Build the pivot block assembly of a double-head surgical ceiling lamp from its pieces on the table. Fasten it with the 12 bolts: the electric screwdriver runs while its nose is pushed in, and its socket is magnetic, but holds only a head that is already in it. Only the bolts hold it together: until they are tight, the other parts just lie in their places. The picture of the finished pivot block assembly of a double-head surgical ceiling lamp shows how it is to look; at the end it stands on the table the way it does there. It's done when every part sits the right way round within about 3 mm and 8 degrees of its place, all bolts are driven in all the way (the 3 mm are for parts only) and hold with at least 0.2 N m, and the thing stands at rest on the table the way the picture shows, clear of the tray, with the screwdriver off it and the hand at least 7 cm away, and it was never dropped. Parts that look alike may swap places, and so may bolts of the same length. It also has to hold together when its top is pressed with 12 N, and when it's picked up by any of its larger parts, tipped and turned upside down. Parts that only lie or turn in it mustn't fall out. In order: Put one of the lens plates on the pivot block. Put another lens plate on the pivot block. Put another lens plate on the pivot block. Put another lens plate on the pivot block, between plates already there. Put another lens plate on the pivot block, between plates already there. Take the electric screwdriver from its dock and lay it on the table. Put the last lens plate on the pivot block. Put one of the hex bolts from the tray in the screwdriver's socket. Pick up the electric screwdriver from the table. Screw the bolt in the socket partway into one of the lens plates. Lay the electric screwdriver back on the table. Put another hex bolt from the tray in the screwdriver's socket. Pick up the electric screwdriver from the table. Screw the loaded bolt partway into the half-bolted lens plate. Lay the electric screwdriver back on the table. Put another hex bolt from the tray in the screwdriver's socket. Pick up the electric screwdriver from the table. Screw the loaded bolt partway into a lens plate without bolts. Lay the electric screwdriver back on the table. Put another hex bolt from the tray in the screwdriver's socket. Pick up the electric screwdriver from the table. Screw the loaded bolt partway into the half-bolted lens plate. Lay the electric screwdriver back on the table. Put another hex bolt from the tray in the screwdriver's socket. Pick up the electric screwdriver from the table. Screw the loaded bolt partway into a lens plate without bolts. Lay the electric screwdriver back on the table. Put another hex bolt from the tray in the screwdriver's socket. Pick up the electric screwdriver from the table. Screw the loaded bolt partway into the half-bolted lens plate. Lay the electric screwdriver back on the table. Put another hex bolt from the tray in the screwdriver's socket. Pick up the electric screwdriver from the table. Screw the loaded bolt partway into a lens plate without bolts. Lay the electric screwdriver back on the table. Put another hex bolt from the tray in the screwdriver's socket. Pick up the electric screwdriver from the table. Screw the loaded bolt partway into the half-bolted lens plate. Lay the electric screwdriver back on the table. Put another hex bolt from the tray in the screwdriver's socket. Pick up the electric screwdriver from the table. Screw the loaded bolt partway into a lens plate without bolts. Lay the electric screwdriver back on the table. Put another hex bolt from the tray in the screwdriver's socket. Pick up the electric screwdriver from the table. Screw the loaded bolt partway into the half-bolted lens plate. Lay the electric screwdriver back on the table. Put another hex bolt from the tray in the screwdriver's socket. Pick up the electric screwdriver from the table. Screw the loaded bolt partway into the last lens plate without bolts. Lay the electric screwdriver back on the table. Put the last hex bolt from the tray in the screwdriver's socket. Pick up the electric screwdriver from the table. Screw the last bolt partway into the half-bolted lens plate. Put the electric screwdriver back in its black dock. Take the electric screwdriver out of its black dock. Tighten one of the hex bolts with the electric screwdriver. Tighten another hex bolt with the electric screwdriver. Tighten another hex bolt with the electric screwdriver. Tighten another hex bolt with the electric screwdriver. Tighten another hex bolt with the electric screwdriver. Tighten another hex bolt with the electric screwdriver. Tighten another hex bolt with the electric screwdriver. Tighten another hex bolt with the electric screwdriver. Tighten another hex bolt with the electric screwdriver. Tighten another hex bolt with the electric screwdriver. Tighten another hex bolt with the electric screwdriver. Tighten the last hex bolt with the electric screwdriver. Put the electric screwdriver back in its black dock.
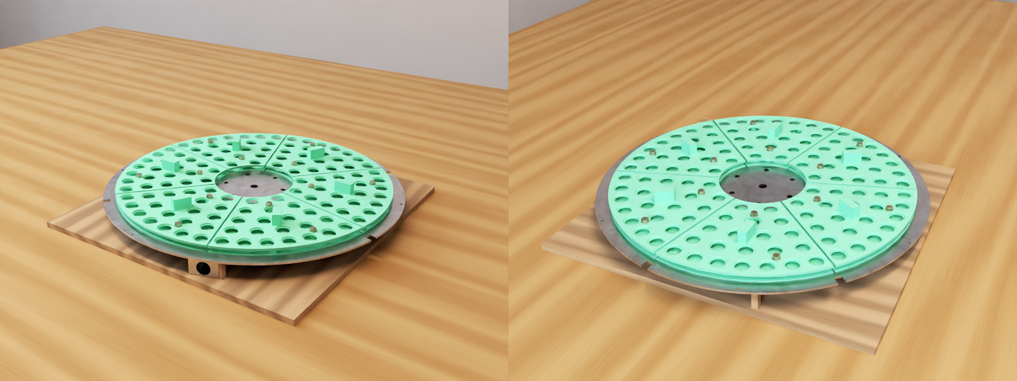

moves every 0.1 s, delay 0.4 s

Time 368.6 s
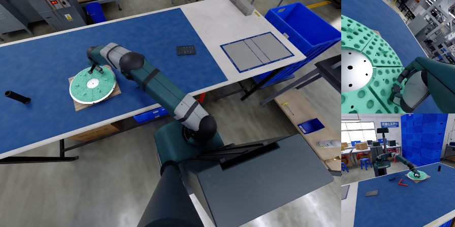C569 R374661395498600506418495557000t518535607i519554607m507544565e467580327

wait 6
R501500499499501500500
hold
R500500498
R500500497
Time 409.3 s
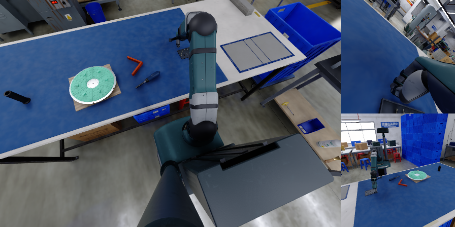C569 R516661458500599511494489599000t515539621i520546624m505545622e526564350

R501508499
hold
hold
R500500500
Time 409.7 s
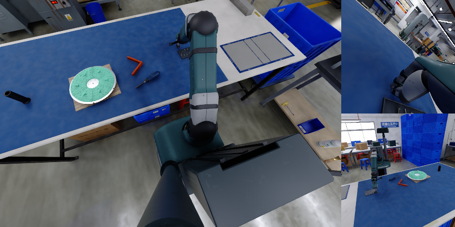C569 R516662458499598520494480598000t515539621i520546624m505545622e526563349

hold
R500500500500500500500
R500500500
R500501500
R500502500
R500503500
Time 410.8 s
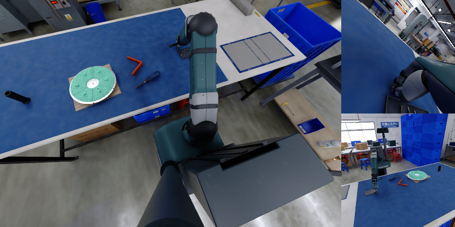C569 R516664458499598521494479598000t515539621i520546624m505545622e526564350

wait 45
R500501500
hold
hold
hold
hold
hold
hold
hold
hold
hold
hold
hold
hold
hold
hold
hold
hold
hold
hold
hold
hold
hold
hold
hold
hold
hold
hold
hold
hold
hold
hold
hold
hold
hold
hold
hold
hold
hold
R501501498
R501500495
R502500492
R502500491
R503500490
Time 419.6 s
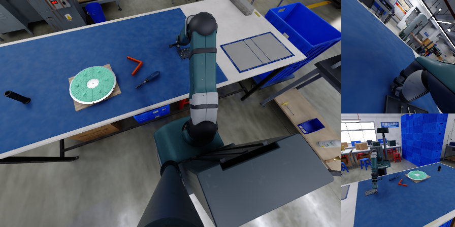C569 R516664458499598520494480598000t515539621i520546624m505545622e526564350

R504500488500501500500
R505501487
R505500487t502513494i498481490m499493497
R506501486499501500500t503513494i498480490
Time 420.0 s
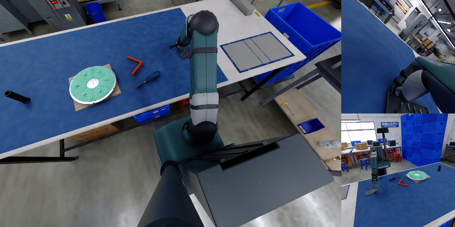C569 R516664455499598521494479598000t515540621i521547624m505545623e526562349

R507502485t503514494
R507504486
R508504486499501500500
R509500488t504517493m502491496
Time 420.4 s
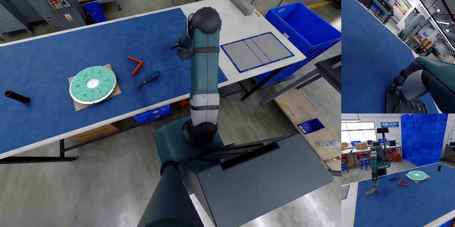C569 R518663451499598521495479598000t515542620i521548625m505548625e527559346

R509500488499502500500
R509500488
R509502487t504514495i498484492m499491495
R510504487499501500500t504515494i498483491m497489493
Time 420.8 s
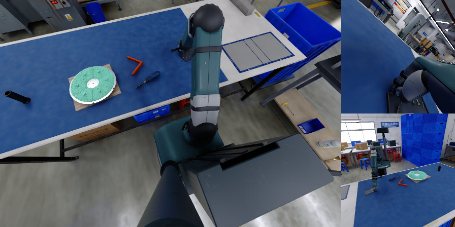C569 R519664446499598521496479598000t513541621i521546624m503546624e528556345

R510507488499502500500t504516493
R511507489t504517492i497482490
R511507489m498486492
R509504492498501500500
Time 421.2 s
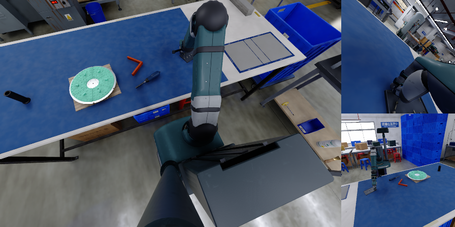C569 R522663442499598522498478598000t514541621i521546624m508549627e529553342

R506503495
R504505498
Ri497484491
hold
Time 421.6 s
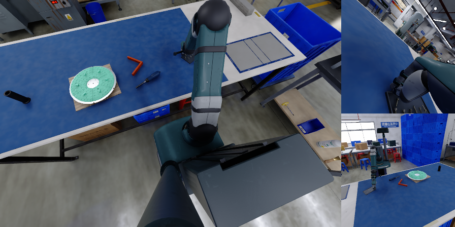C569 R525663438500598522499478598000t513542620i521545624m506550627e530552341

R503502498
hold
hold
hold
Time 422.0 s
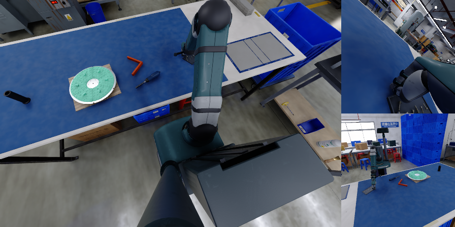C569 R525664438500598521499479598000t512542620i521544623m503546625e530552341

hold
hold
hold
hold
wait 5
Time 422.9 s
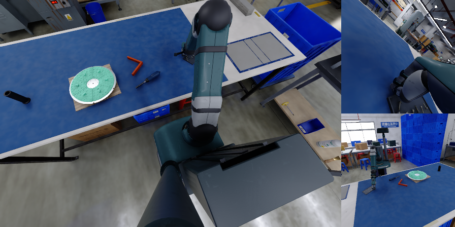C569 R525664438500598521500479598000t512542620i521544623m503546625e530551341

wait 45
R499499501
R496495504500499500500
R495487509499499500500
R498479513498500500500i498487493m502496496
R505478518496501500500
R512482522495502500500
R515486525494503500500i498486492
R516488526493503500500
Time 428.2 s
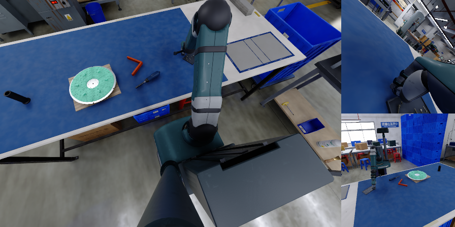C569 R524662439500598520499480598000t512542620i521544623m503545624e529551340

R516489526494502500500
R515490524494502500500
R512491519495502500500
R510493513497501500500
